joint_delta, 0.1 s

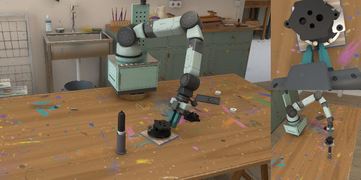R joints -49 69 -42 102 33 25 68, 478 31 46, 13 -42 -90, -94 -34 2, 17. Camera 1626 -619 775, -86 34 -39, 35 94 4

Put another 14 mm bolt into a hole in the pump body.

R467484490518490499501500
